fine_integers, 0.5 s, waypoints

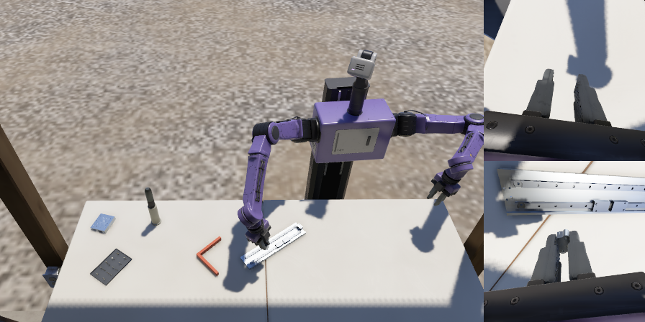R 543 -461 113, 0 28 -96, -72 67 19, 15. L 411 284 158, 0 -19 -98, 92 39 -7, 29. Base. Camera 1464 -602 1486, -72 4 -70, 8 100 -2
54326,-46071,11257,-11702,27668,3856,1542,41078,28399,15805,16590,25303,-2356,2943,0,0,0

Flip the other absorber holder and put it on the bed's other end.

55490,-53497,5217,-8384,30261,83,42,40022,32941,15128,15739,27180,-107,2943,2,0,-2
